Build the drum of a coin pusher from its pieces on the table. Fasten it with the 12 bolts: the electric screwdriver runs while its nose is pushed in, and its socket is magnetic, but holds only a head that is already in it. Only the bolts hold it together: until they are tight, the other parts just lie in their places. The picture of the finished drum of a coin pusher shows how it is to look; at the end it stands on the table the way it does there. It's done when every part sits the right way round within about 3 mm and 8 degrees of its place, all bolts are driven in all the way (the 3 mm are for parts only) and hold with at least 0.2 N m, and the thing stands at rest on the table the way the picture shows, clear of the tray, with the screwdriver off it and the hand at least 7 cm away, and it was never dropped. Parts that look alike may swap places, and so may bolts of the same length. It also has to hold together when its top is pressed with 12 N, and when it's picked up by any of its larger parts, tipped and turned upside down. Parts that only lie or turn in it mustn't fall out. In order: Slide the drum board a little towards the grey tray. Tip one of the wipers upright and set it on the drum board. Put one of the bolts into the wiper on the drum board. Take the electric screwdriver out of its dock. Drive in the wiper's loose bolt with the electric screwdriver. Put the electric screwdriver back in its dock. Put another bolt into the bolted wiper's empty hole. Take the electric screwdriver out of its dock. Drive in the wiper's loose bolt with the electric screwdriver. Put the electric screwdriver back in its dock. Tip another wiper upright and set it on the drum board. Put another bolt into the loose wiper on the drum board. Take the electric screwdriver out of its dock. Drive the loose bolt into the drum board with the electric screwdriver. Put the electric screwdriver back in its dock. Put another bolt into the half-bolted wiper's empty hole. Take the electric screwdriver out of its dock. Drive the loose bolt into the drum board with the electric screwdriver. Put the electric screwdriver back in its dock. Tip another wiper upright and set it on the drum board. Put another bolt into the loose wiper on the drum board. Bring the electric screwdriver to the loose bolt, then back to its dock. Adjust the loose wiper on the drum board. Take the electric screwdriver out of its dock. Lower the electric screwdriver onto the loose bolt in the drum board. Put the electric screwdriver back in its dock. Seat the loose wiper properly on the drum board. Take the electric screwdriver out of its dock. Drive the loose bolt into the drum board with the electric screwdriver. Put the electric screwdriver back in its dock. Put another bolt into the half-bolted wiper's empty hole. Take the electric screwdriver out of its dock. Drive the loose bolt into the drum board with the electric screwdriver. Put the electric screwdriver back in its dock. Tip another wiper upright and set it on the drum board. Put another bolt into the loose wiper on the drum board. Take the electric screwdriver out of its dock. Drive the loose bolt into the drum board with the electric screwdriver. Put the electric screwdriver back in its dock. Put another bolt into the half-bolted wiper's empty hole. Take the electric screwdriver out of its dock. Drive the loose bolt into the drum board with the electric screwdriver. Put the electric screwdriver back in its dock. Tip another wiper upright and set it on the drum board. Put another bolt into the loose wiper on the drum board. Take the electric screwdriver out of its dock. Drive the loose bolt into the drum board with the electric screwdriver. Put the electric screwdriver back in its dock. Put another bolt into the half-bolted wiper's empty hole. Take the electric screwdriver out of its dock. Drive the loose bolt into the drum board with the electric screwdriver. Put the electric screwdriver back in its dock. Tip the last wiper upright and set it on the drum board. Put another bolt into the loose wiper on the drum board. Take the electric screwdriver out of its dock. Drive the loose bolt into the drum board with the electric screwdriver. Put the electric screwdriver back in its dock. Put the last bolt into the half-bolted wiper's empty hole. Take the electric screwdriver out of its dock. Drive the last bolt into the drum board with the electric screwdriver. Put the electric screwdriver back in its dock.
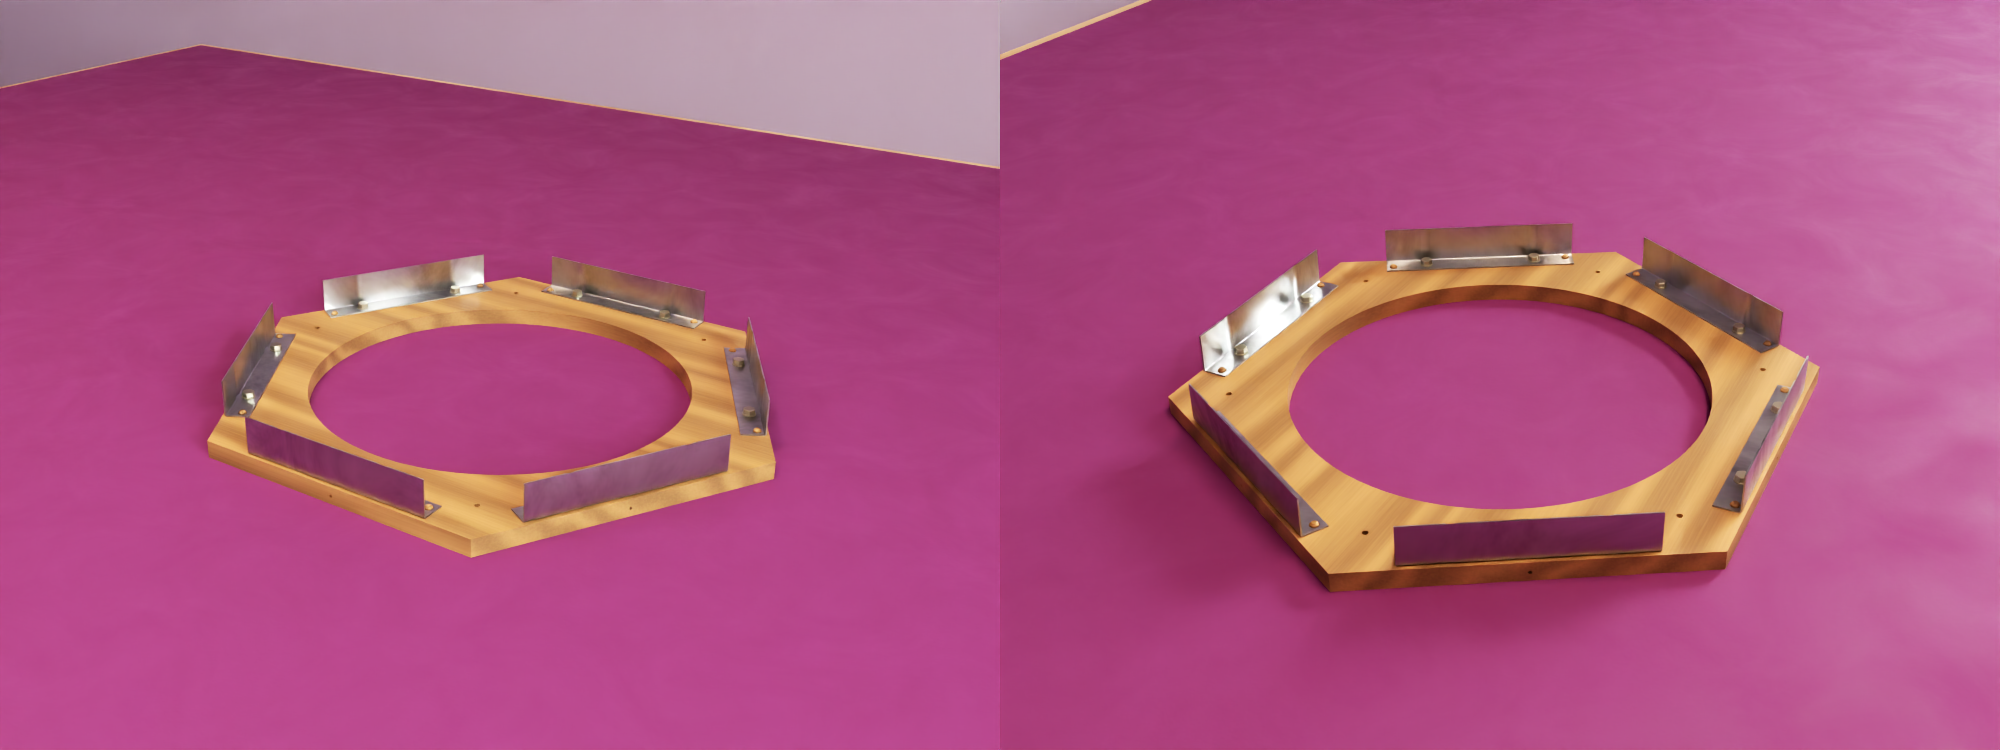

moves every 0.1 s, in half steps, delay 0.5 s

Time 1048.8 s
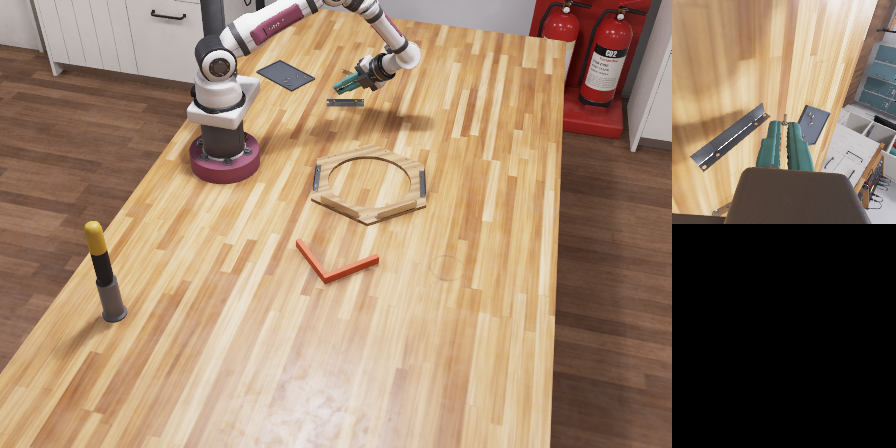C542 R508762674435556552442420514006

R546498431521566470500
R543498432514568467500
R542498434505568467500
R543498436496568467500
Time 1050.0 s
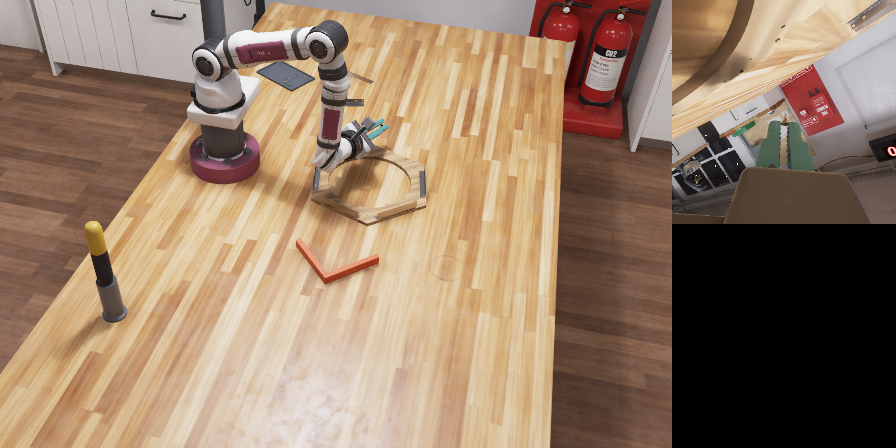C542 R537760632566518573444447564006

R542506440460552496500
R542514445468540498500
R538532458483522499500
R530544474
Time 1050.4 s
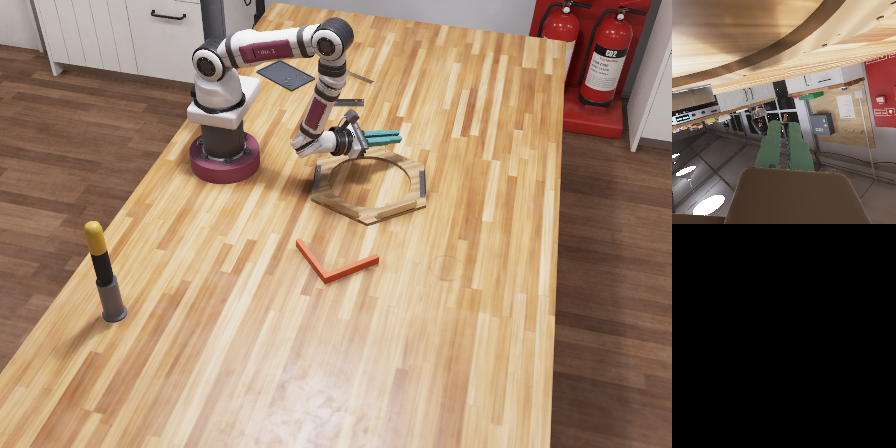C542 R544760621591521537470471591006

R519542492
R513530502
hold
R503504504
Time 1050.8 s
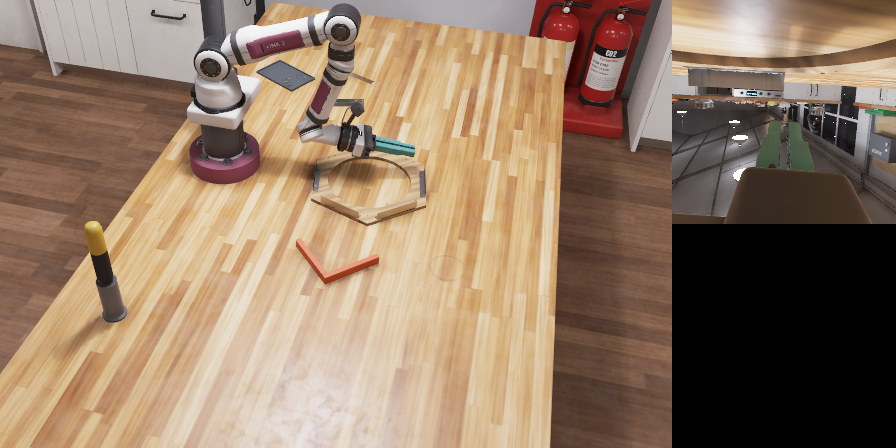C542 R554764607597522495505500600006

hold
hold
hold
R500500500
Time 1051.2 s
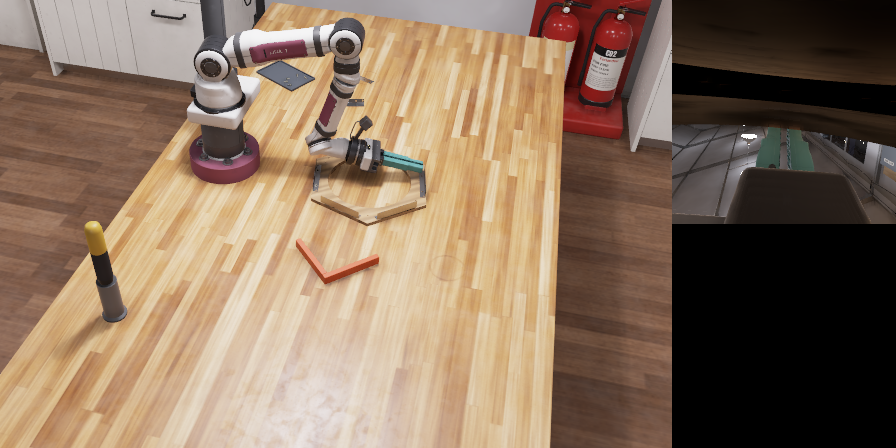C542 R557771605597522493507501600006

hold
hold
hold
hold
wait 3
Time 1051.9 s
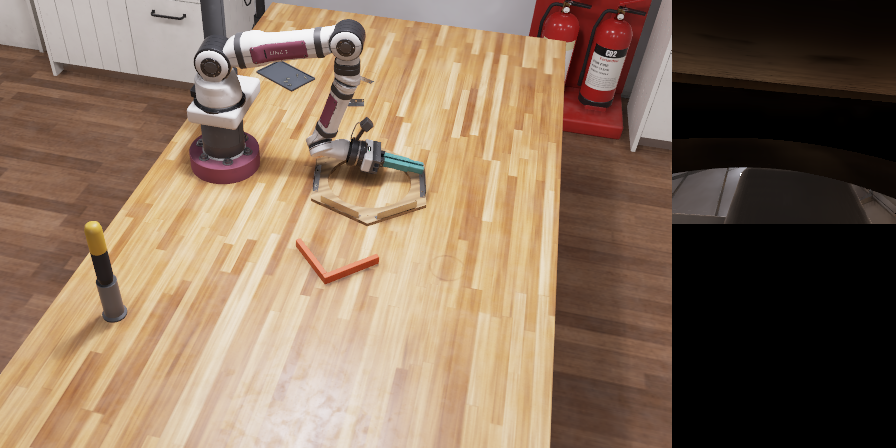C542 R557771605597522494506500600006

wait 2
R502500496
R503502493
R503504493
hold
R500502500
R500502500
R500504500
hold
R500502500
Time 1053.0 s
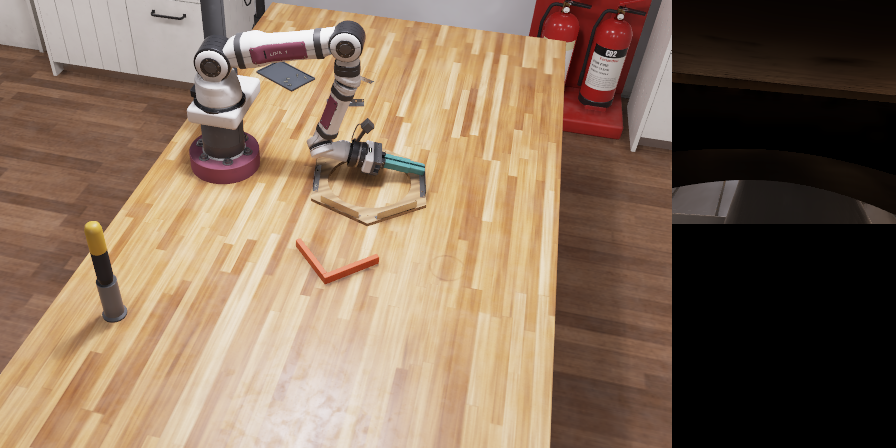C542 R558772604597522494506500600006

R500504500
hold
R497502501
R497502501
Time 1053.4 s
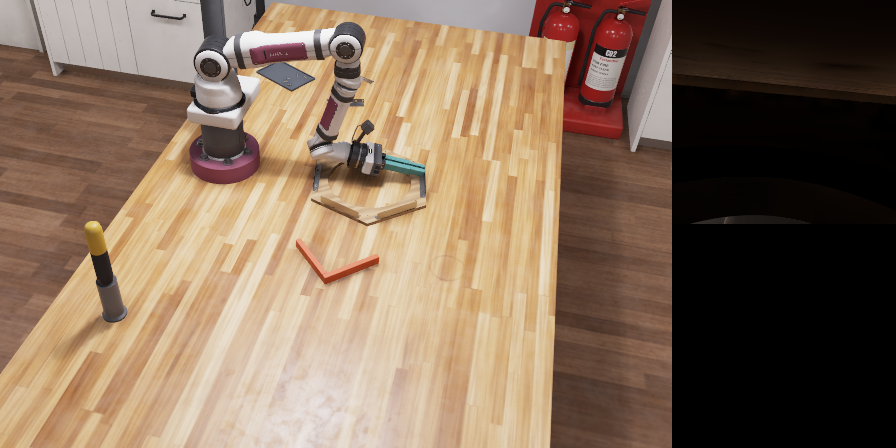C542 R558773604597522494506500600006

R500504500
hold
R500502500
hold
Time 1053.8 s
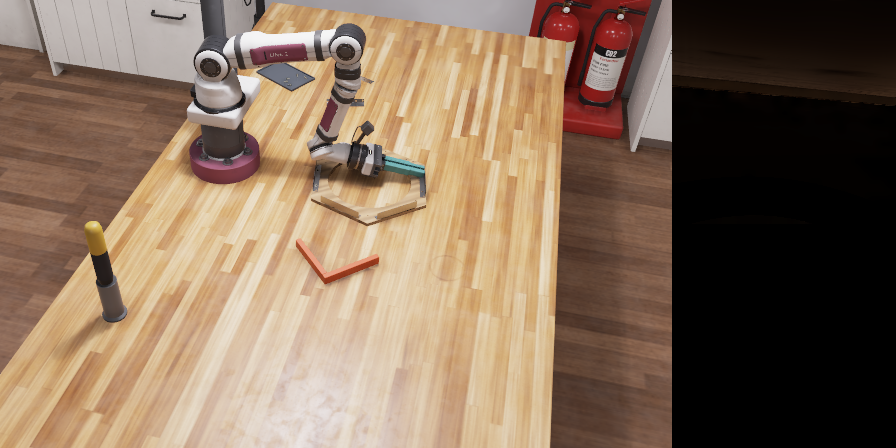C542 R558773604597522494506500600006

hold
hold
hold
hold
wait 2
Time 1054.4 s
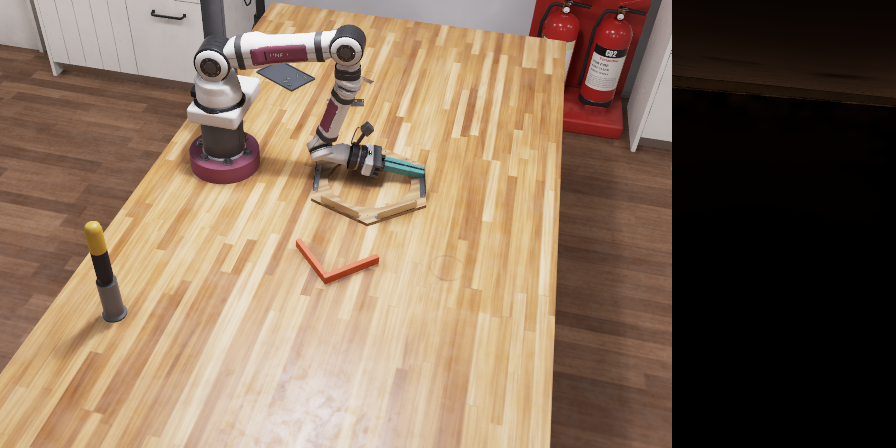C542 R558774604597522494506500600006

hold
hold
hold
hold
hold
hold
hold
hold
hold
hold
hold
hold
hold
hold
hold
hold
R500502500
R502502501
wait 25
R502500501
R500498500
R500496500
hold
R498498499
hold
R497500501
hold
R500502500
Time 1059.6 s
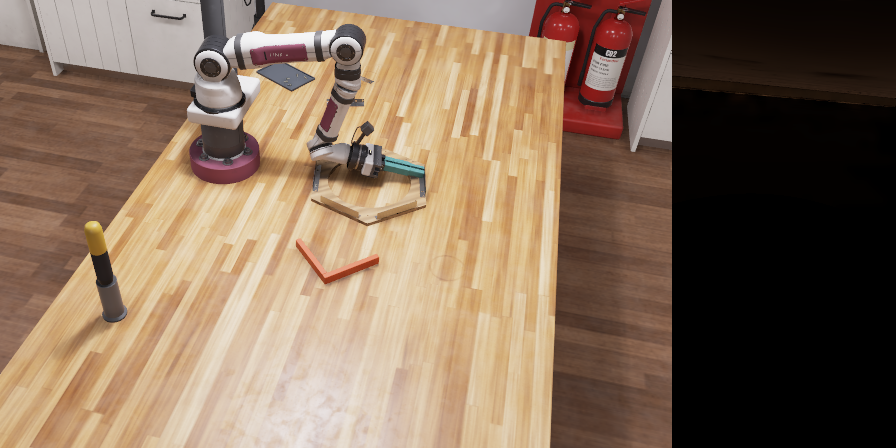C542 R558773604597522494506500600006

R500504500
hold
hold
R500504500
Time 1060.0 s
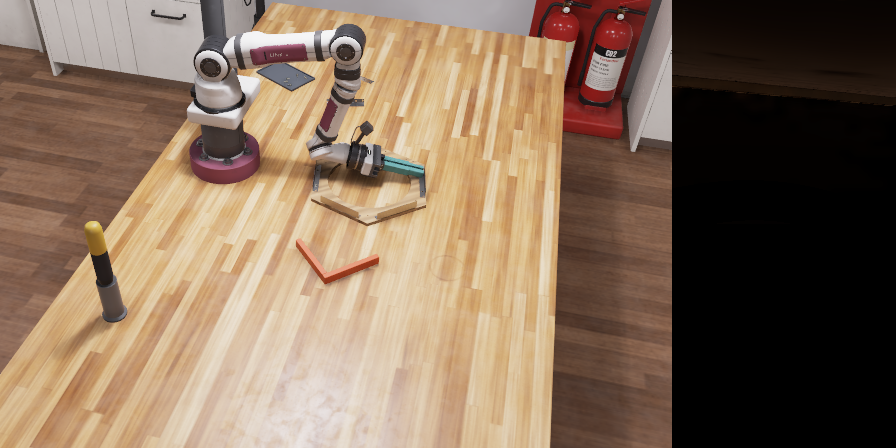C542 R557773604597522494506500600006

hold
hold
hold
hold
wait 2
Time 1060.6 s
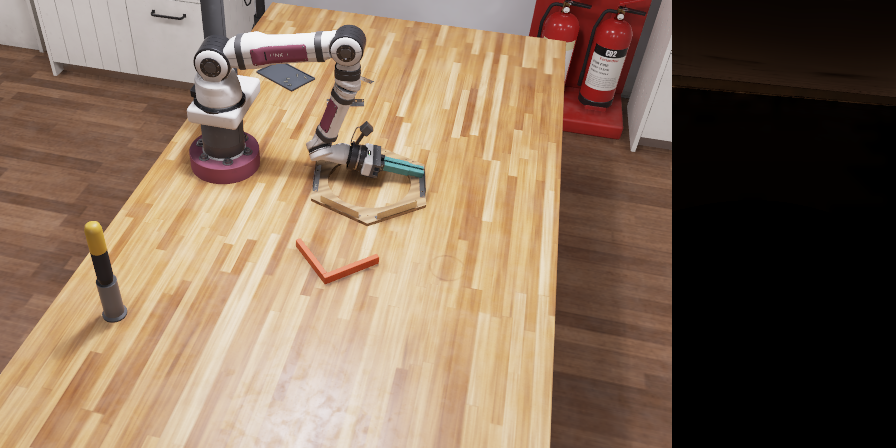C542 R558773604598521494506500600006

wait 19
R502504501
hold
R502502501
hold
hold
hold
hold
hold
hold
hold
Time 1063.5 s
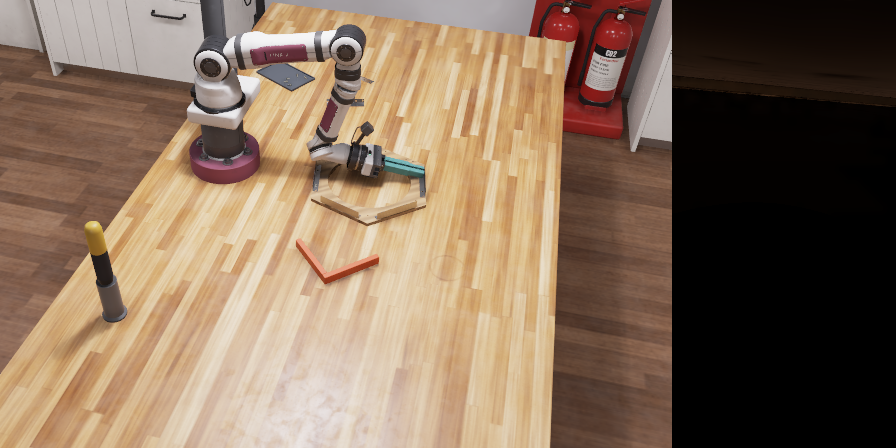C542 R558774604597522494506500600006

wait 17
R500500500
hold
hold
hold
hold
hold
hold
hold
hold
R500500500500500500514
R500500500500500500505
hold
hold
hold
R496494500
R488486501500500500511
R486474502
R487466500
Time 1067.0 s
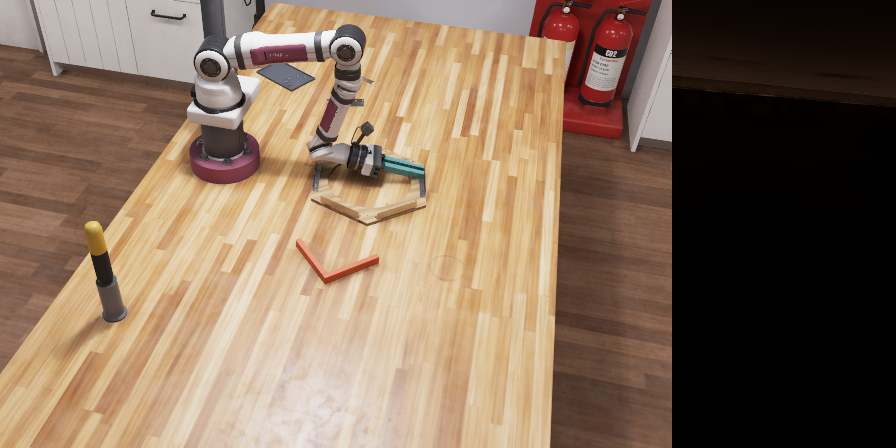C542 R558774604597522494506500600011

R489466499
R491474500
R496484500
hold
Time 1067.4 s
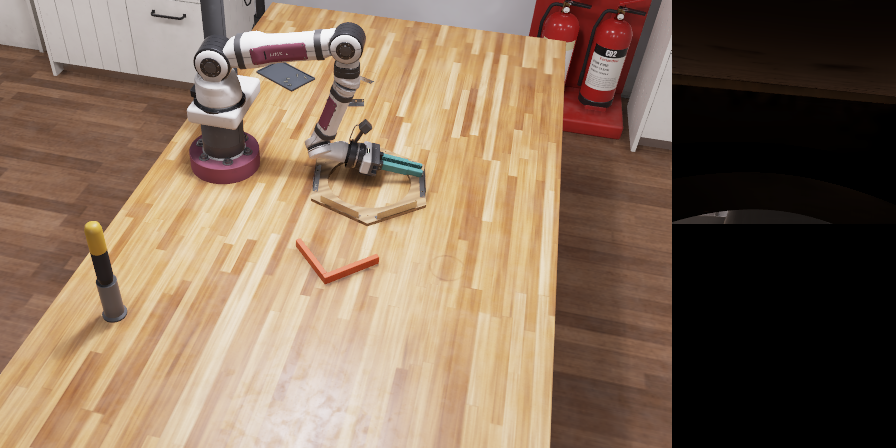C542 R556771604597522494506500600022

hold
hold
hold
hold
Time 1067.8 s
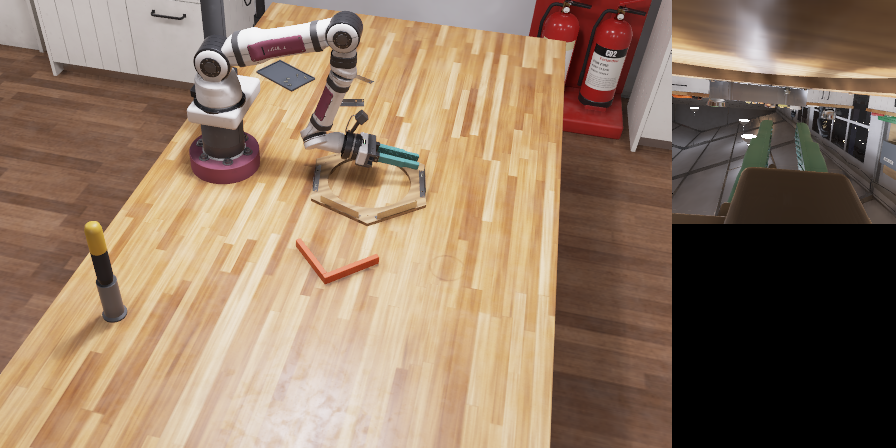C542 R554765604597522494506500600022

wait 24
R496498498
R484492492
R470488484
R453486469503494499500
R441486461504490497500
R437486459504486495500
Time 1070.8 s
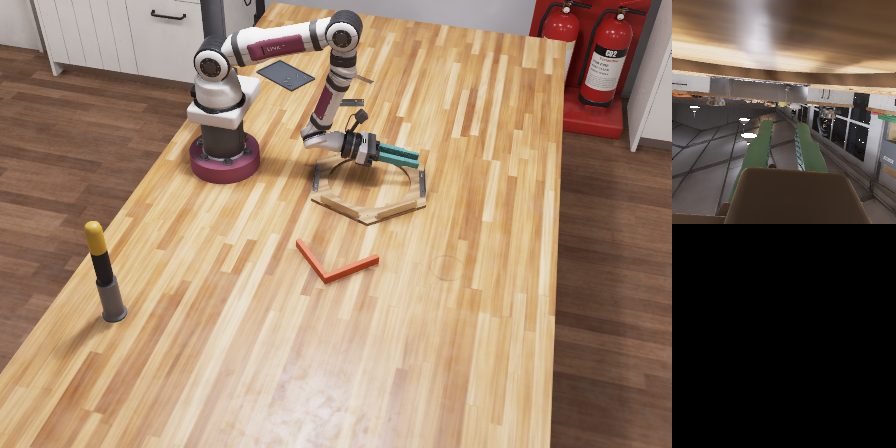C542 R554765604597522494506500600022

R440488463505484494534
R443488466503482493500
R443488466501482494500
R442488464501480494500
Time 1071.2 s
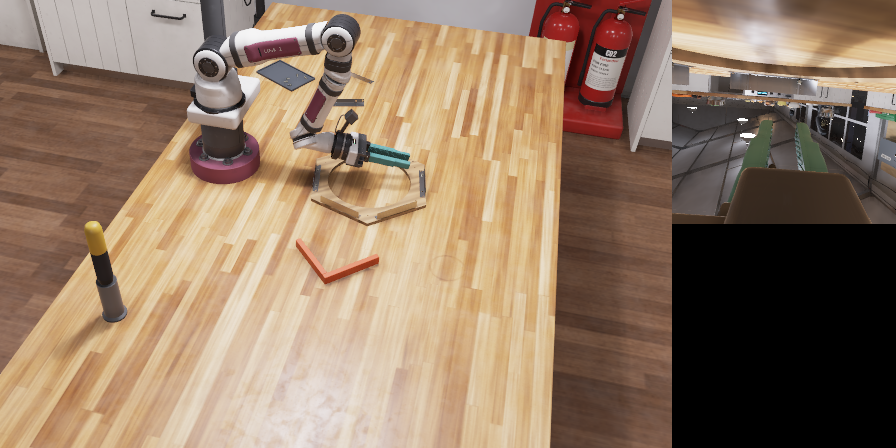C542 R545762599598522497503499600022

R440488463498478495500
R433488459494476495500
R424488455491474496500
R416486449487472498500
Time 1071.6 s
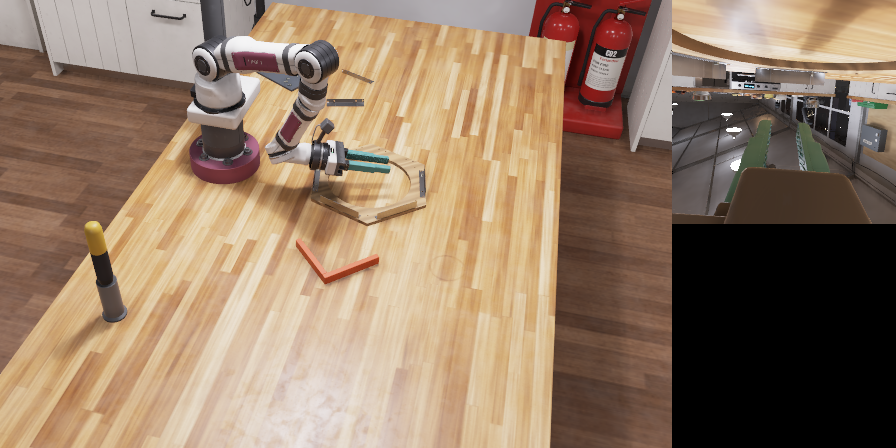C542 R532760591598517509492497600039

R413486446482472500500
R409486444477472502500
R406486442474472503500
R406486442471474506500
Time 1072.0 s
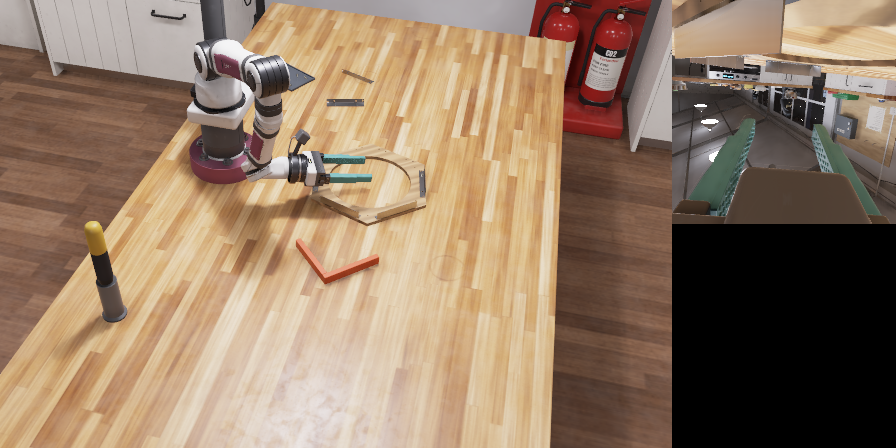C542 R518757583596514524476501597056

R407486440466476511500
R407486440463478513500
R406486442462480515500
R406486442460480519500
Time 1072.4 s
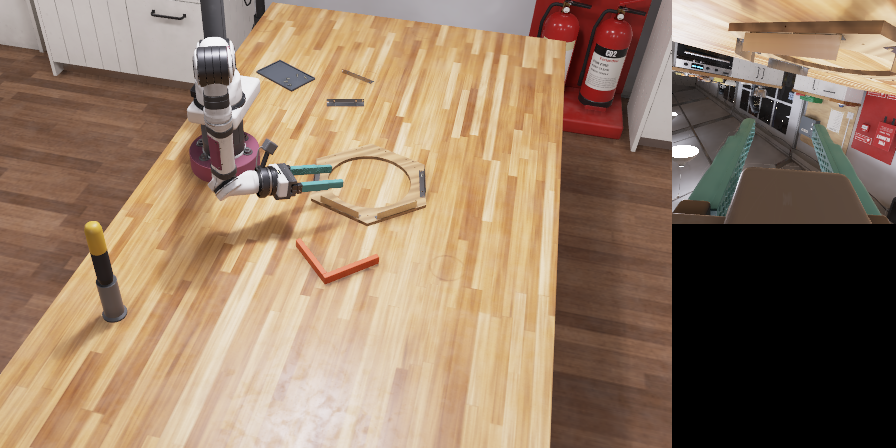C542 R499754572590519539458515589056

R404484441458482522500
R405484439456486528500
R405486439455488530500
R405486439454490531500
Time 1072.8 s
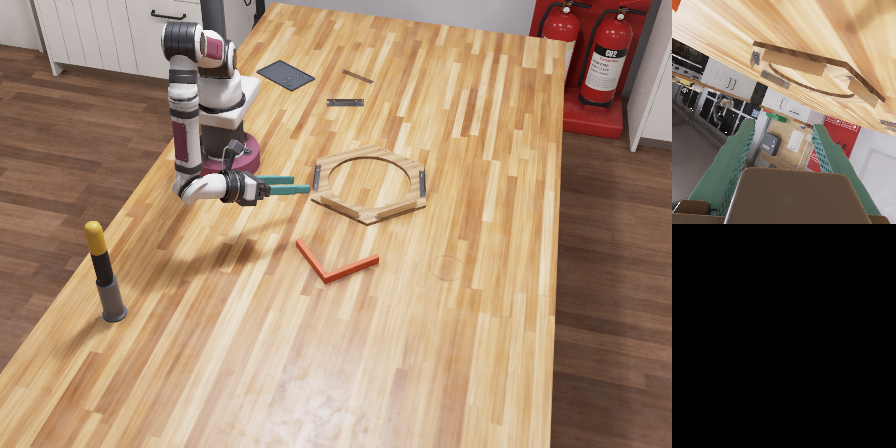C542 R480751560581537545443531576056

R404484441454490536500
R404484441454492540500
R405486439455494543500
R406486438455496543500
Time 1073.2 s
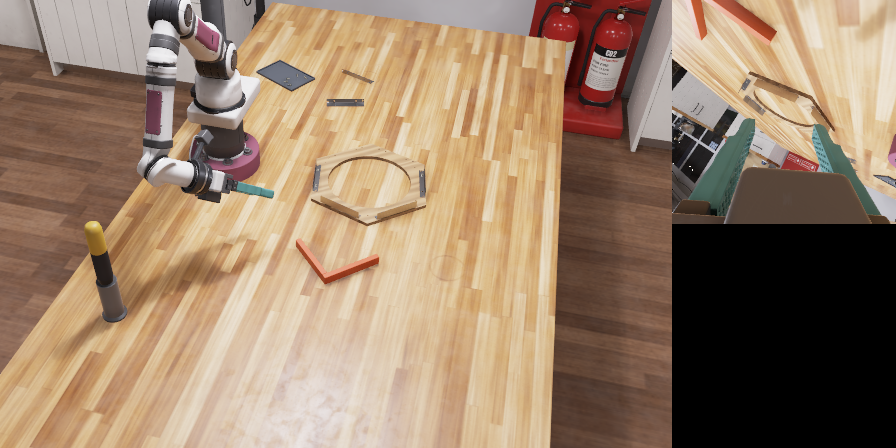C542 R460748548568563538430541559056

R406484438456498546500
R405484439457500548500
R405486439458500551500
R405486439463500551500
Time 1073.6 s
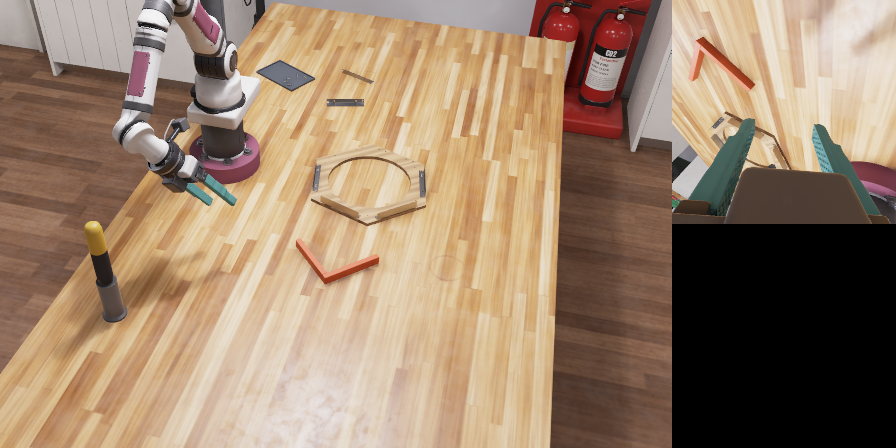C542 R440744536547587517417536542056

R406484438469502547500
R406486436477502535500
R413494430484500524500
R436512421491500514500
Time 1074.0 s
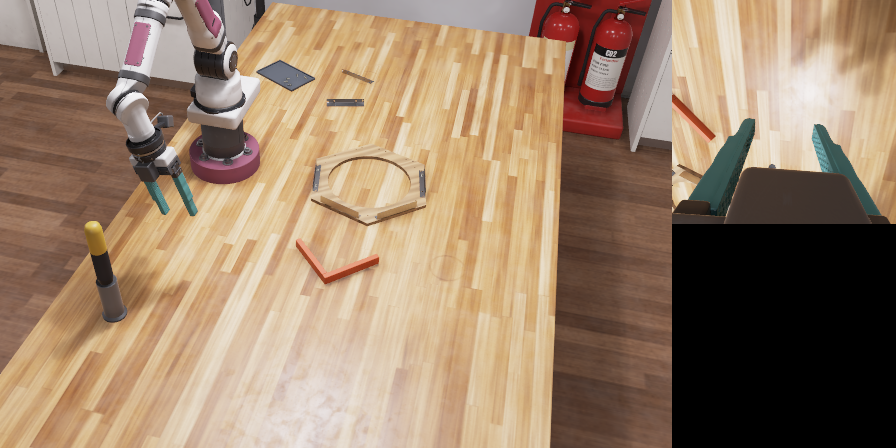C542 R424742525521598493408522533056

R457526413
R472526418
R479516432
R486506454
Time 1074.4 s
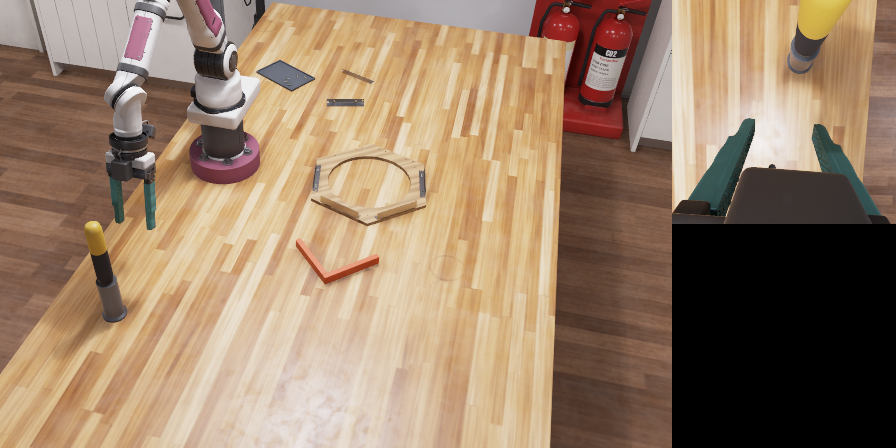C542 R405739513494597475405502531056

R491502472
R496500485
R500500491
R500500496
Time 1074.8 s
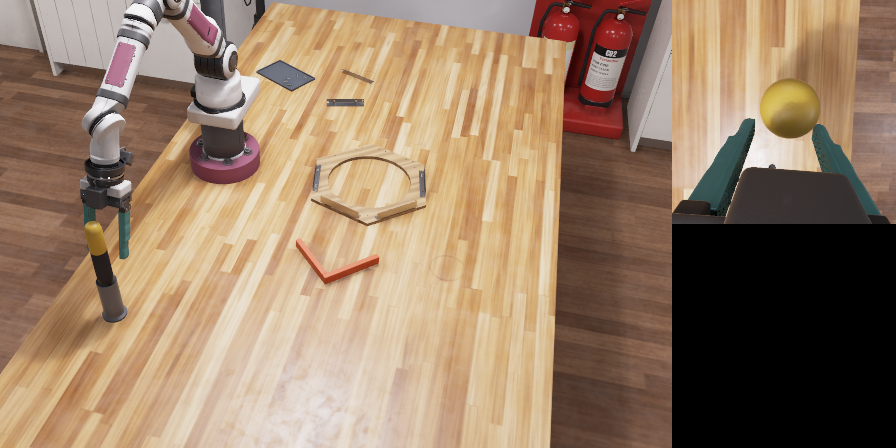C542 R396744496491596474405499531056

R501500498499500502460
R500500500500500500460
R500500500500500500460
R500500500500500500460
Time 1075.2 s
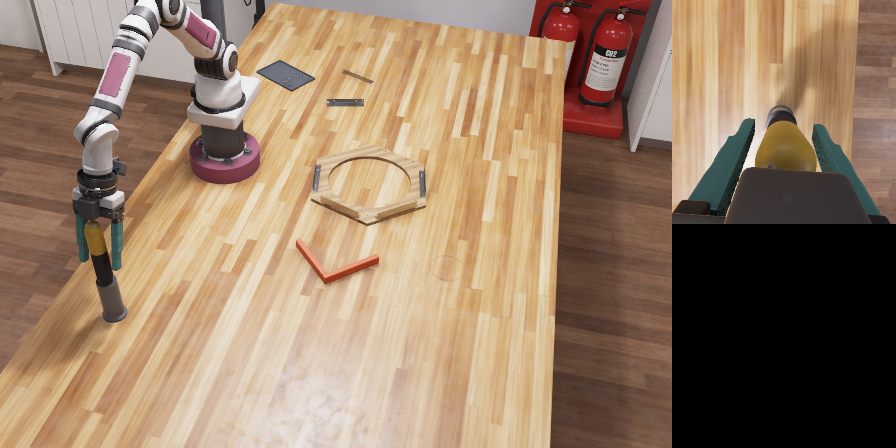C542 R394744492490596473405499531056

R500500500500500500467
hold
hold
hold
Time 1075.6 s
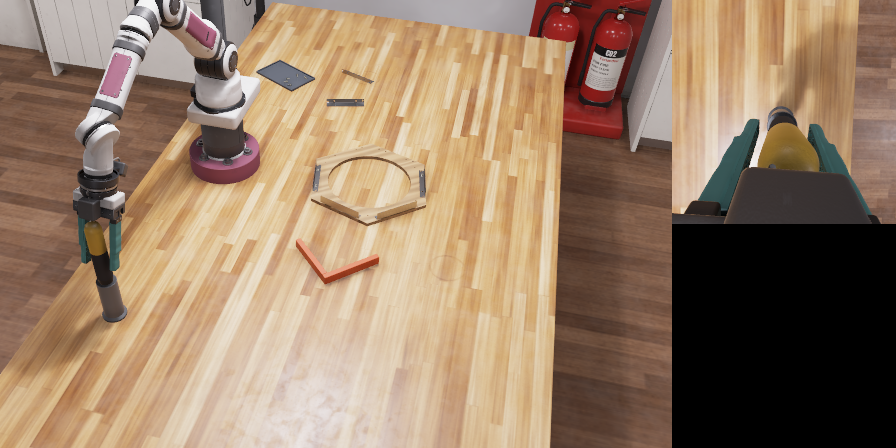C542 R394744492490596473405499531033

hold
hold
hold
hold
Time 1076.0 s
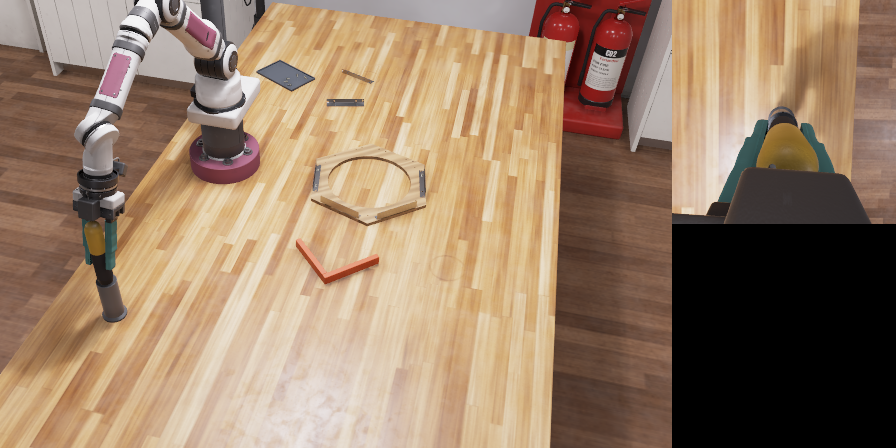C542 R395744492490596473405500531031

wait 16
R500490500
R500472500
R500446500
R498424499
R498418499
R498426499
R501442498
R503454499
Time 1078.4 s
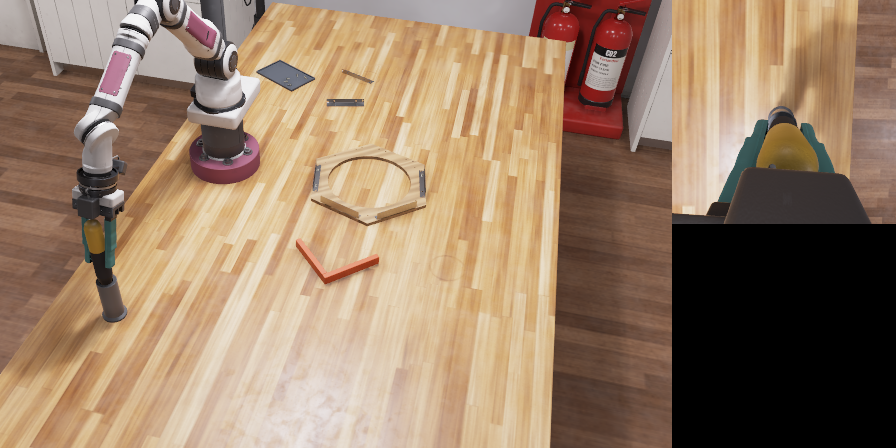C542 R394742492490596473405499531031

R511468505
R522482515
R536494526498498499500
R548498534500492500500
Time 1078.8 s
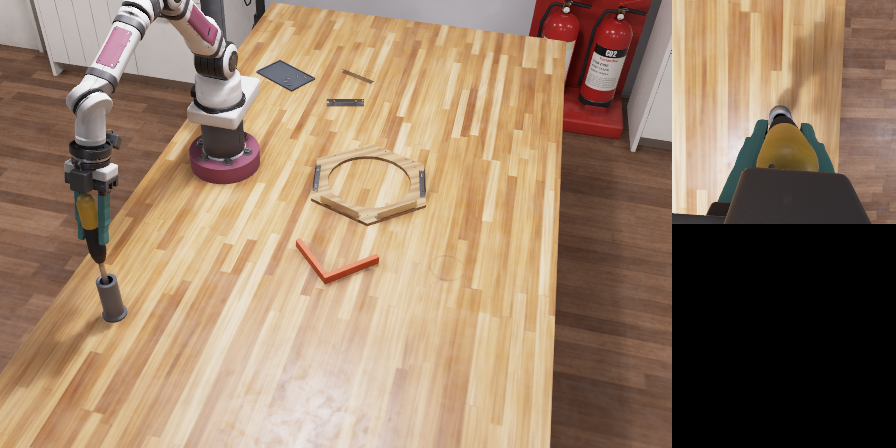C542 R394725492490596473405499531031

R564500543500486500500
R580502551503478499500
R590504558503472499500
R592504563503468499500
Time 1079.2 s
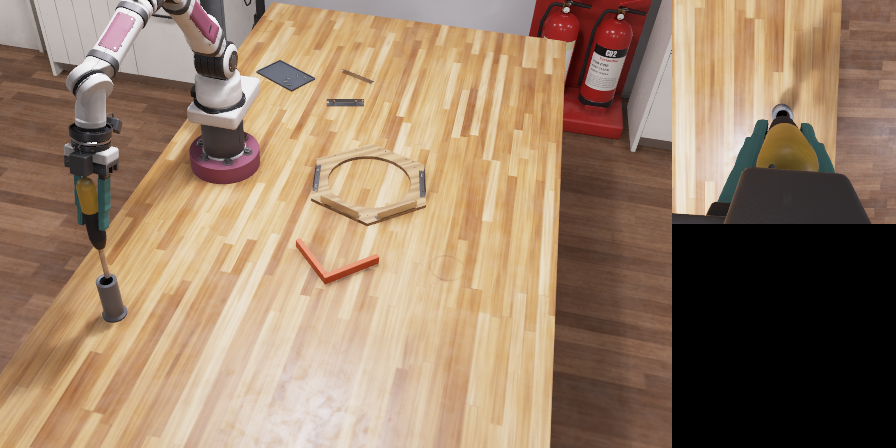C542 R397720494490596473405499531031

R592506563501468498500
R594506564501466498500
R594506562503466499500
R594504564503466499500
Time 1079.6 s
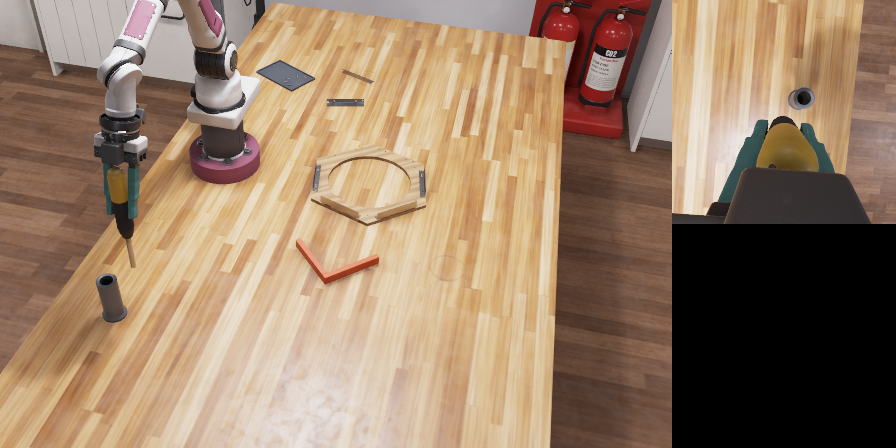C542 R411721503493595471402498520031

R594504564504464497500
R595506565504464497500
R596506563503466499500
R596506563501466498500
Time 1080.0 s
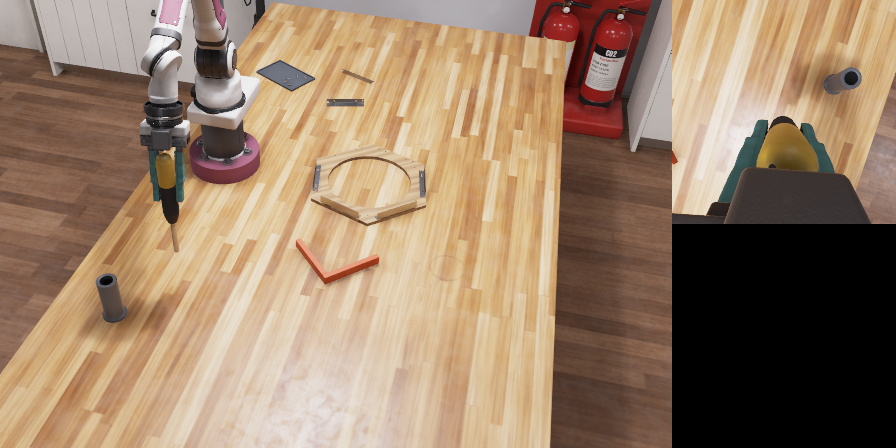C542 R430722516499595470400498497031

R594506562502464496500
R594506562502464496500
R596508563503466499500
R595508565503466499500
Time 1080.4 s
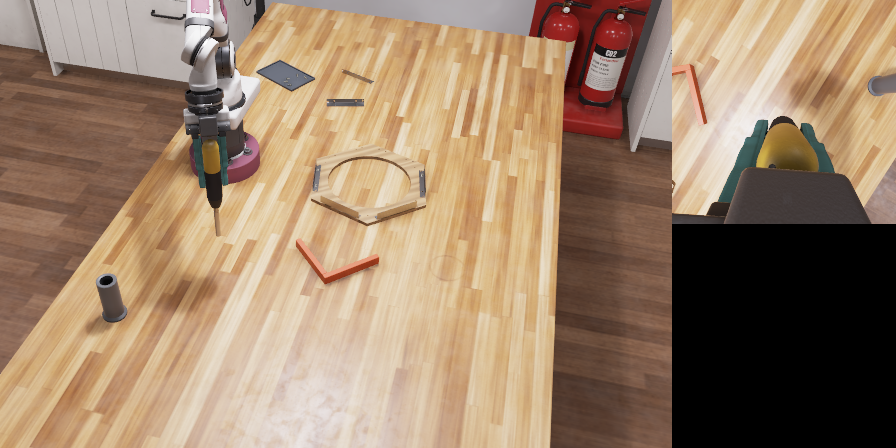C542 R450723528506596471404498473031

R595506565502464496500
R594506562502466496500
R596508563501466498500
R595508565503466499500
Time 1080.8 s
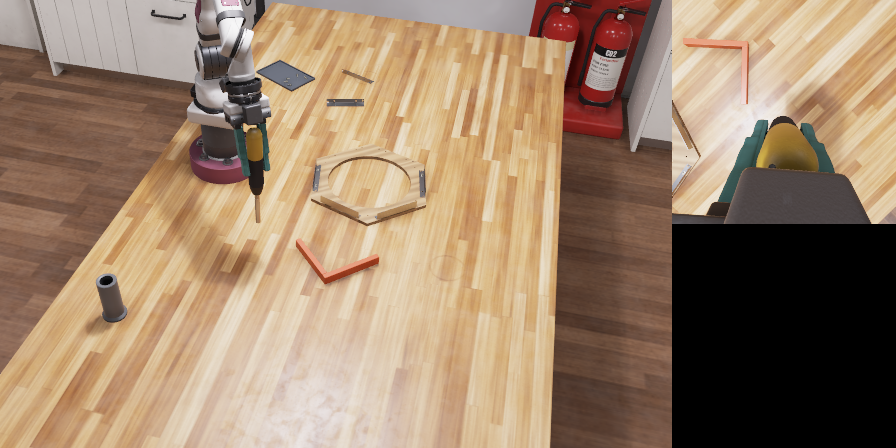C542 R467725539512596473411498454031

R595506567504464497500
R594508564504464497500
R594508564502466496500
R595508565502466496500
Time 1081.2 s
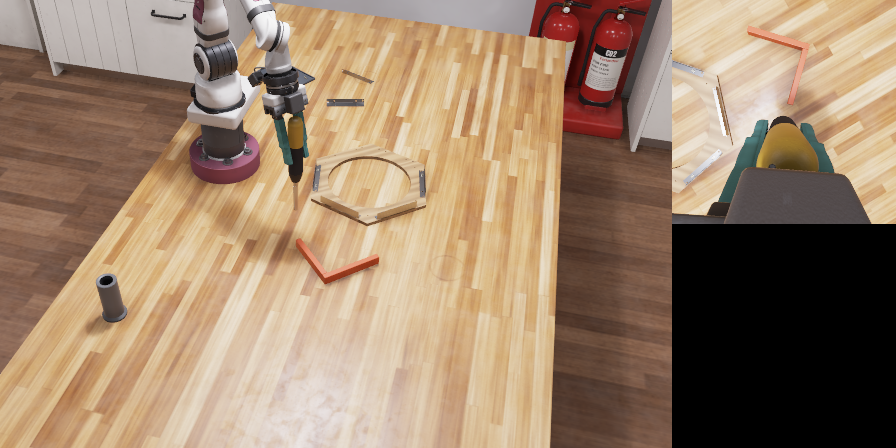C542 R488727554518596477427497432031

R595506567501466498500
R595508565503464499500
R595510565503466499500
R597510566502466496500
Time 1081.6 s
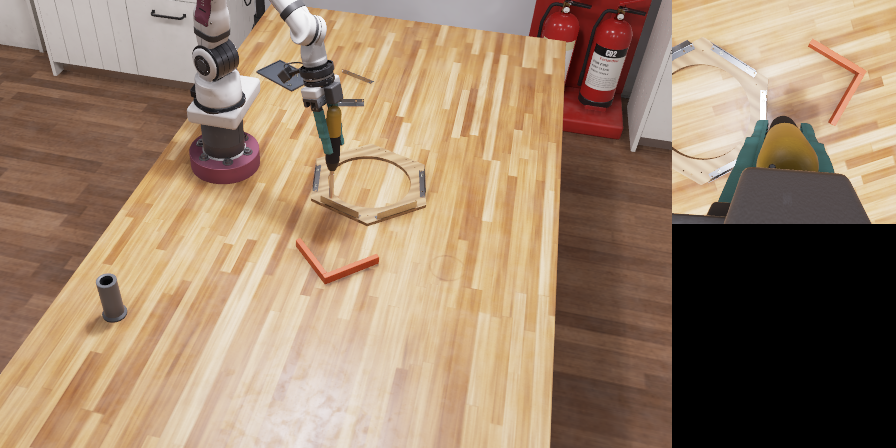C542 R505729565522596482443498418031

R595510565502468496500
R595510565502468496500
R588510562501476498500
R580510556501484498500
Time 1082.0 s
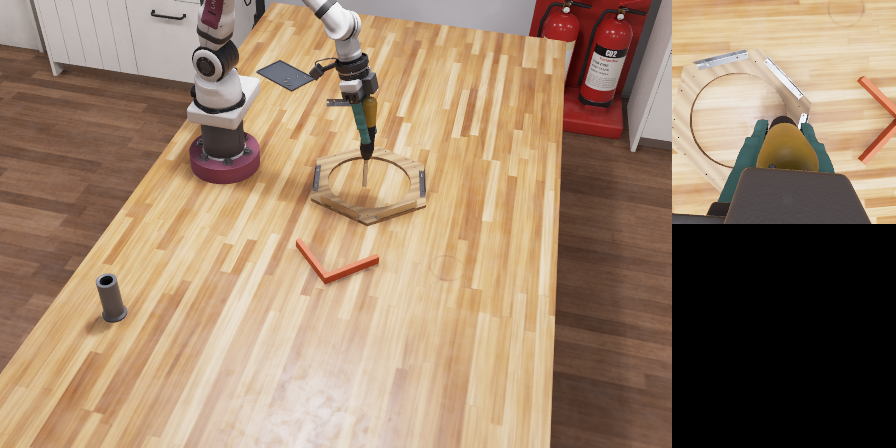C542 R527731580526596489467498406030

R559514539
R534518523502496496500
R515516510
R505510503
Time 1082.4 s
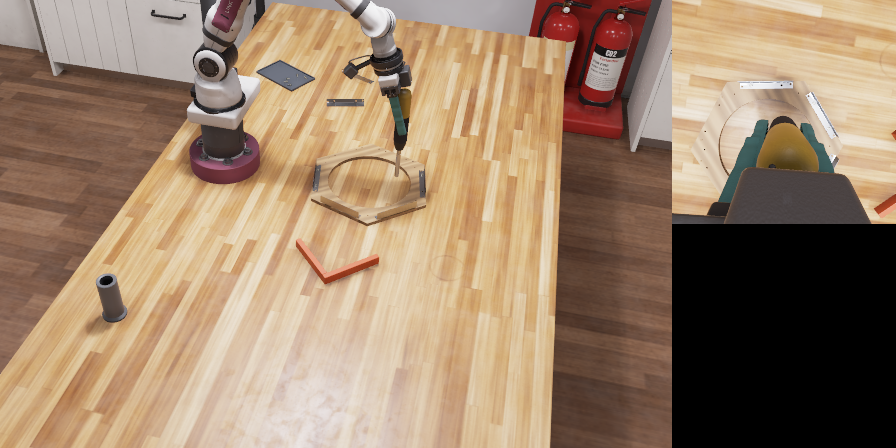C542 R544733591528596494485499401031

hold
hold
hold
hold
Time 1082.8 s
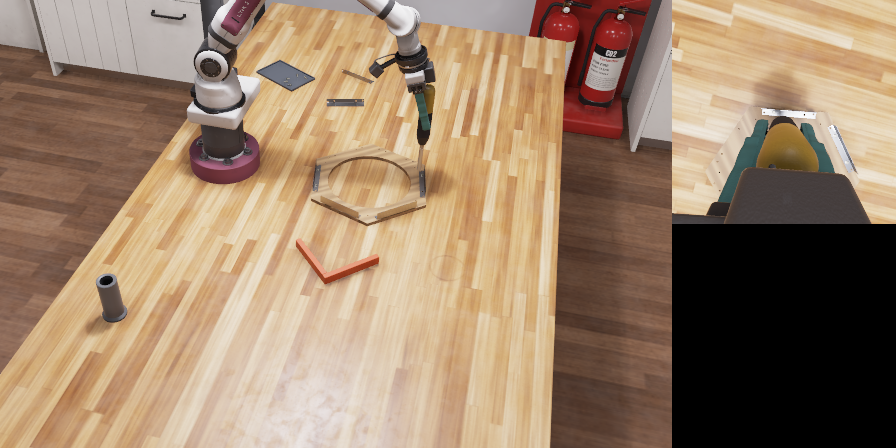C542 R556737600529596497493499400031

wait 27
R503502504
R506512512
R507520519
R504516515
hold
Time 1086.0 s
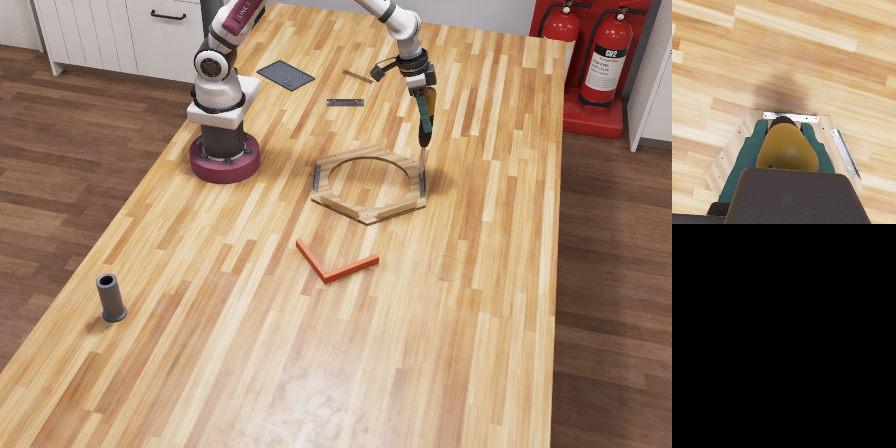C542 R557738600529596497493499400031

hold
hold
hold
hold
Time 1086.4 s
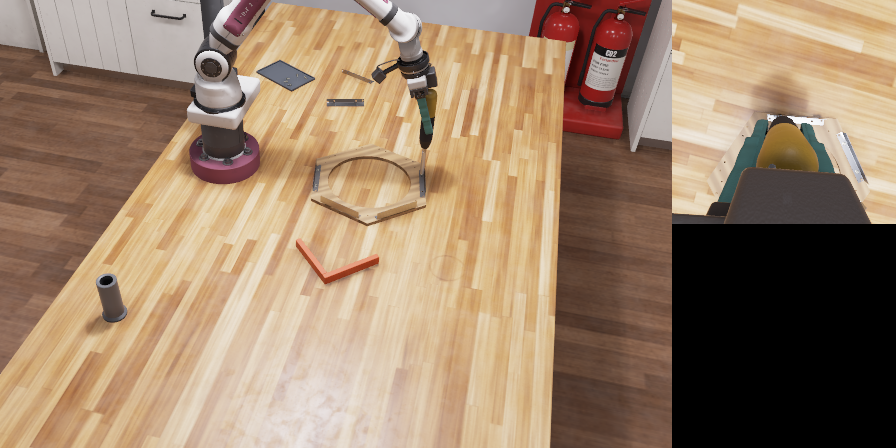C542 R558741603529596497493499400031

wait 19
R498498499501500498500
hold
hold
hold
hold
hold
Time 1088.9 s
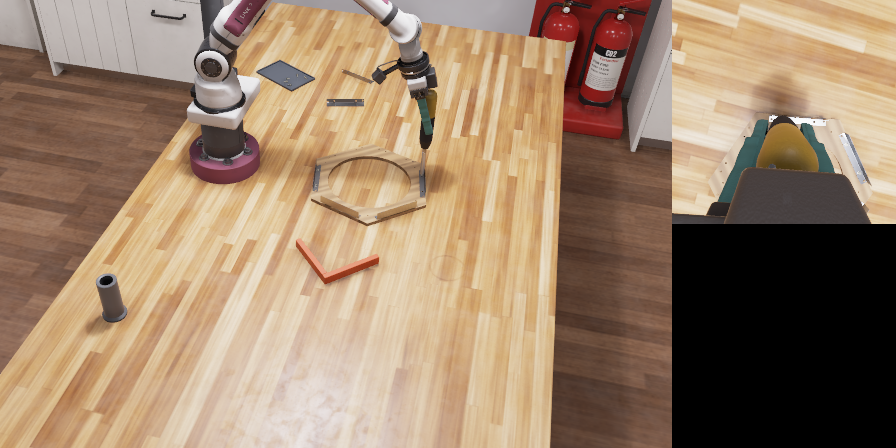C542 R558741603530595497493499400031

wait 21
R500500500
R500504500
R500506500
hold
hold
hold
hold
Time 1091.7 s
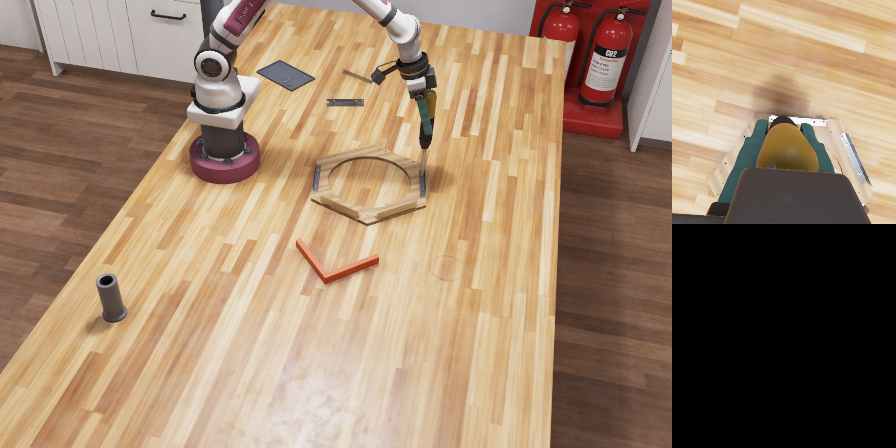C542 R558741603530595498493500400031

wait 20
R500500500
R500502500
R500506500
R500508500
R500508500
hold
R500506500
